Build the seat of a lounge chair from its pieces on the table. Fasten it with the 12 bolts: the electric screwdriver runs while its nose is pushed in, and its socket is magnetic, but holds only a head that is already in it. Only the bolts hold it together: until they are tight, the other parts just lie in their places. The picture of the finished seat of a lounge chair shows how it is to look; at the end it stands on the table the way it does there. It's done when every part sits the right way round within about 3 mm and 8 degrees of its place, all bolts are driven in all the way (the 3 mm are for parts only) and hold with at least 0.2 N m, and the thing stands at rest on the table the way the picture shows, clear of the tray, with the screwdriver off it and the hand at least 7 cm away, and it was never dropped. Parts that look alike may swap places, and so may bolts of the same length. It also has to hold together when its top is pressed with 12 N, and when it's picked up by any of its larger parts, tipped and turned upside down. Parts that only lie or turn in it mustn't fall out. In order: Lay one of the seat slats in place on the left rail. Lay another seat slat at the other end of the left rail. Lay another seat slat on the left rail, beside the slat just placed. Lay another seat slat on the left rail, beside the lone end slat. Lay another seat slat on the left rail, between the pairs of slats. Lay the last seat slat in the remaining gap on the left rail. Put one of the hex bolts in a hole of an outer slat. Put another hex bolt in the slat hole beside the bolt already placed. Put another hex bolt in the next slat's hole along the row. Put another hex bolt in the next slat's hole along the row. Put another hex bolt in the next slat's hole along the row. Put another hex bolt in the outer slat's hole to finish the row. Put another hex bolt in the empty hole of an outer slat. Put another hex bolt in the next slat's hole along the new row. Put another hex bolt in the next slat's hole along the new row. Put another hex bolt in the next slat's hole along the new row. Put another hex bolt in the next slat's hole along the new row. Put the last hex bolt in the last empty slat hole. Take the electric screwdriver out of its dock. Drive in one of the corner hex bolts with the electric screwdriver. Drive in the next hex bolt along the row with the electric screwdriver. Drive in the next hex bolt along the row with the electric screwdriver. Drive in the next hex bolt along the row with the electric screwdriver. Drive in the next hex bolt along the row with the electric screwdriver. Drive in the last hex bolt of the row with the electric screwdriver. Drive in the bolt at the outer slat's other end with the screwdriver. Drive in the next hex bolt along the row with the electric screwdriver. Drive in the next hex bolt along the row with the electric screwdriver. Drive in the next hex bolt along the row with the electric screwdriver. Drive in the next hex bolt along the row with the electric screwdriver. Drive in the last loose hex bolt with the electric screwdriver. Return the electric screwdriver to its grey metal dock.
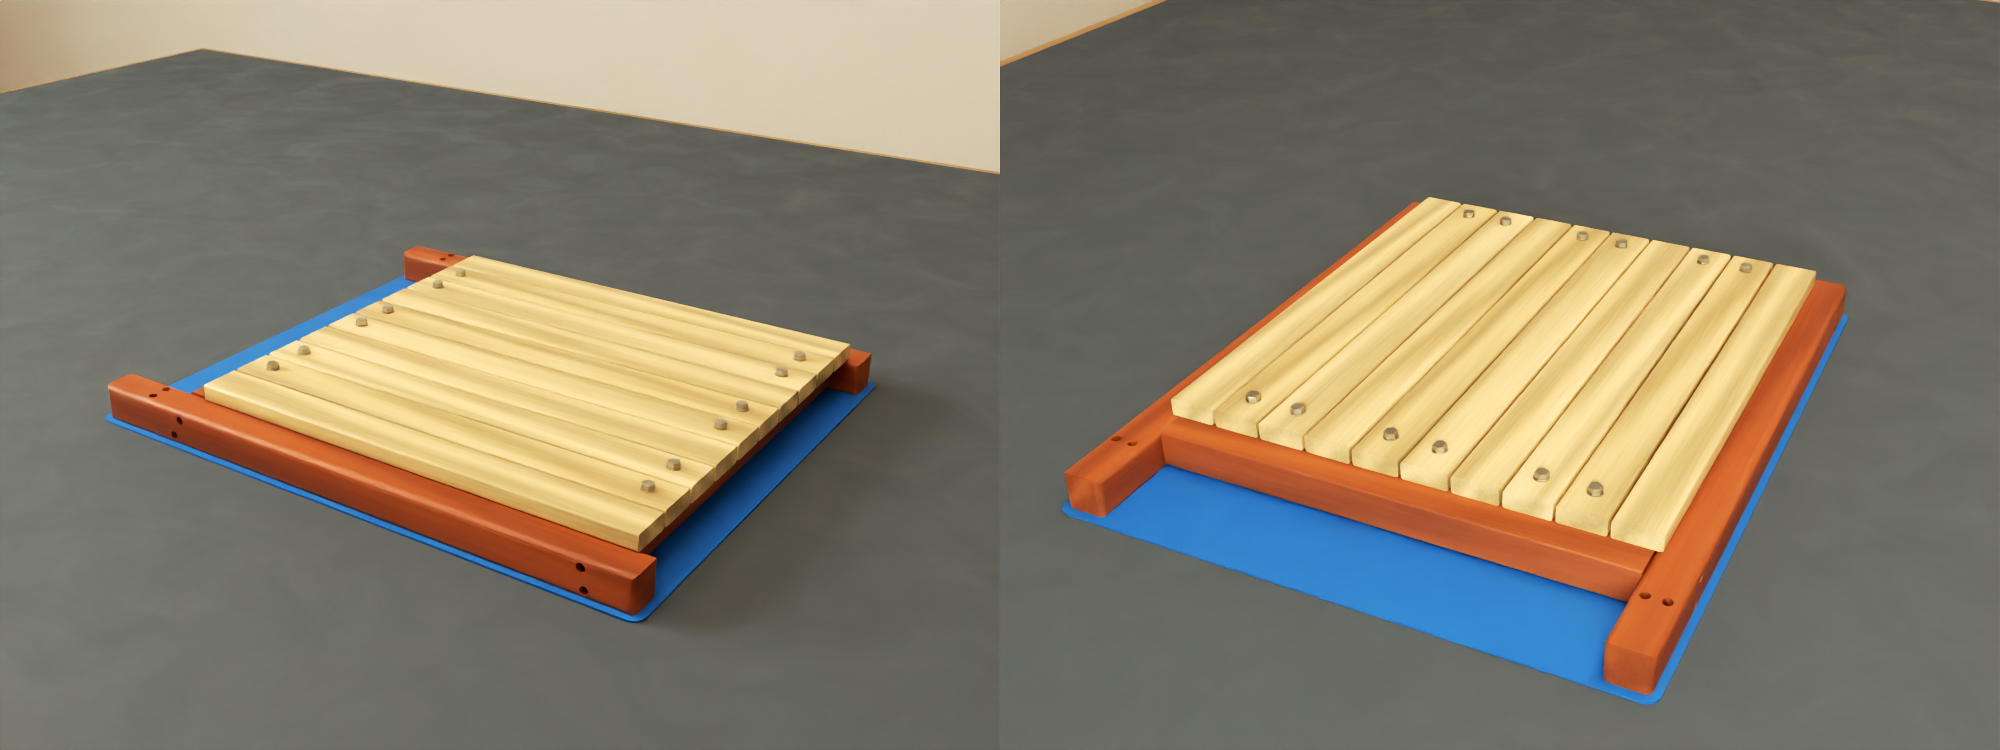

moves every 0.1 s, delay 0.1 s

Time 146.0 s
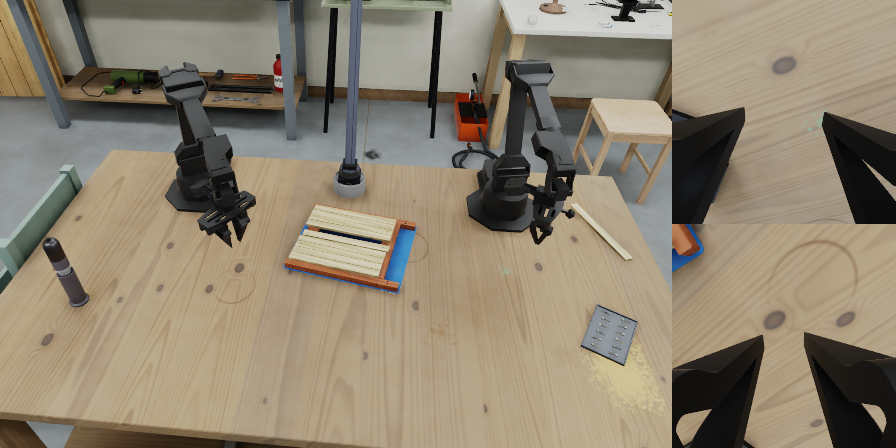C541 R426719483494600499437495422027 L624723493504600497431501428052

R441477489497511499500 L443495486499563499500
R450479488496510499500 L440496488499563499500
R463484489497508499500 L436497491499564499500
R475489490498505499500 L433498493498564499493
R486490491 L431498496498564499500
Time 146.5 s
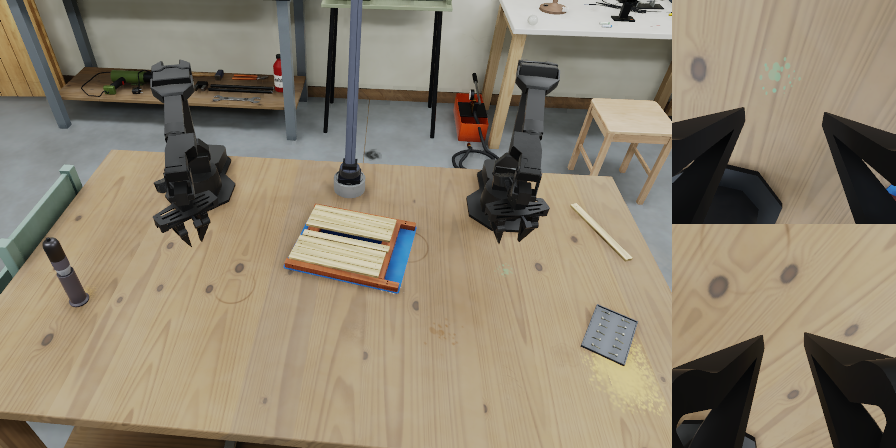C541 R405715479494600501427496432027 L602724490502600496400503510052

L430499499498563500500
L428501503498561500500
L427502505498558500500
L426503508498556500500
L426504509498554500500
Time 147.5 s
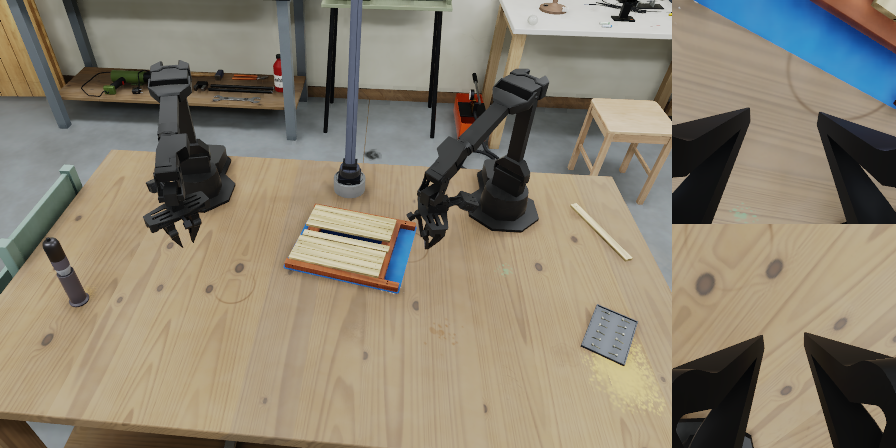C541 R403715478494600500426496433027 L548731496499600496507504600045

L441506504499525501500
L454504501499517502500
L467501499499510502500
L479497498
hold
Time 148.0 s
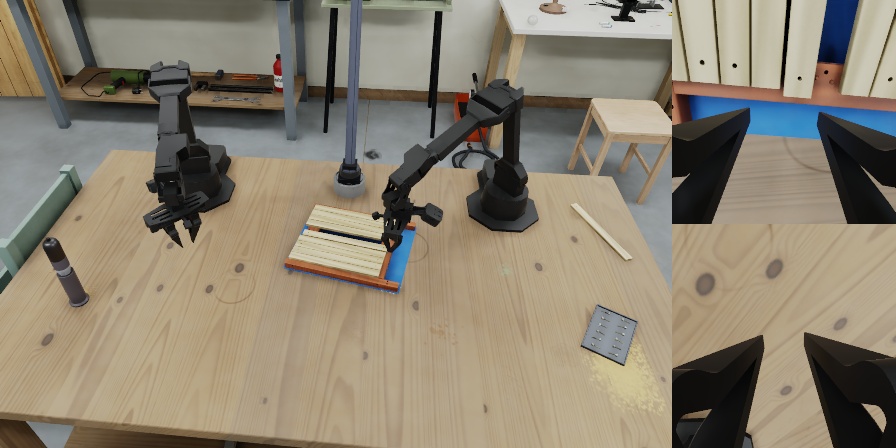C541 R403715478494600500426496433027 L531735498499600496534504594045

L491493498
hold
hold
hold
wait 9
L495493499499501503482
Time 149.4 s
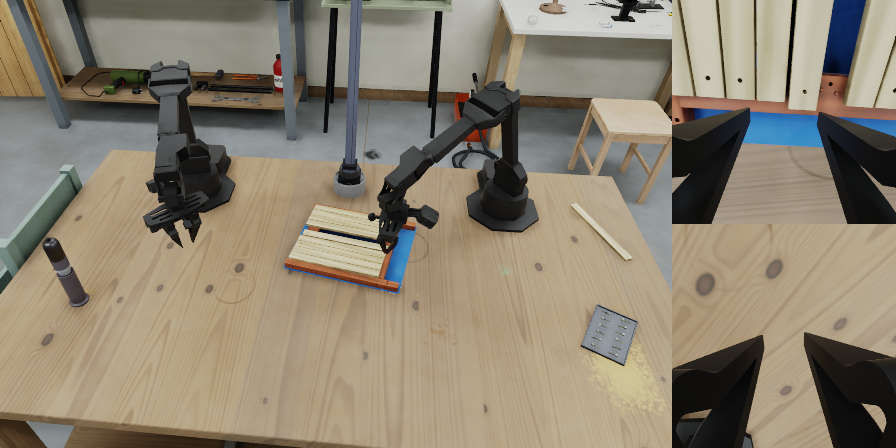C541 R403715478494600500426496433027 L530736497499600496535504594045

L500493497498501503500
L506496496498500503471
L512505496499500502500
L513511495499500501500
L504508496
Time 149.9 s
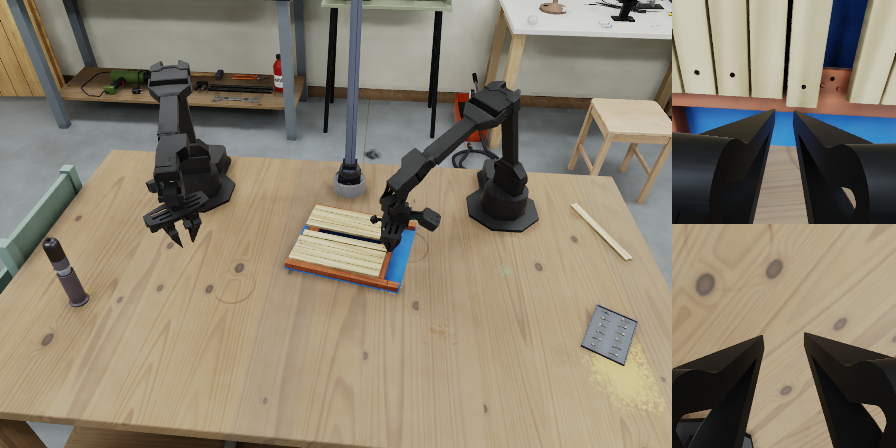C541 R403715478494600500426496433027 L532740497499600497536504593010

L494503498498500503500
L488500501
L487499503
L486496503
L485494502
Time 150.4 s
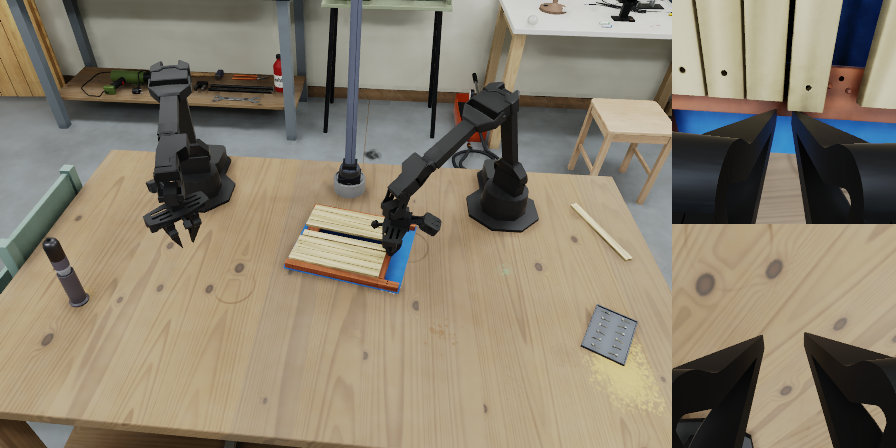C541 R403715478494600500426496433027 L531742498498600496535504593010

L486493500
L486493500
L487493500
L488493500
L489492500
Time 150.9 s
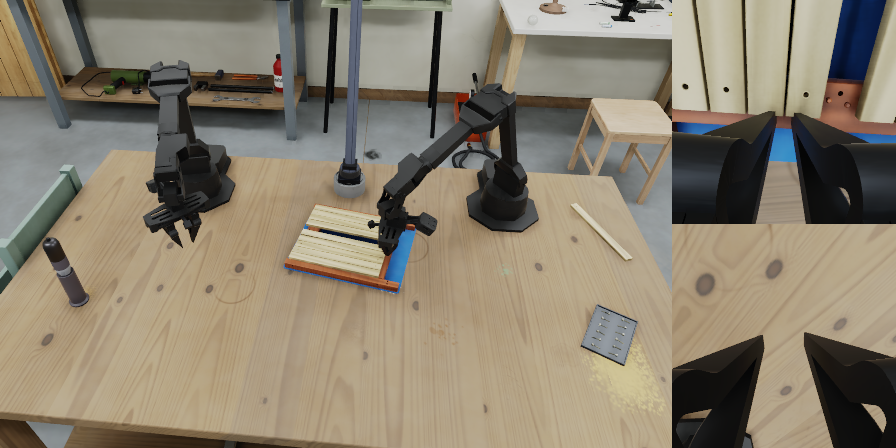C541 R403715478494600500426496433027 L530742498499600496535504594010

L490490500
L493487499
L496484498498501504520
L496477496
L495469494497500505528
L495466494
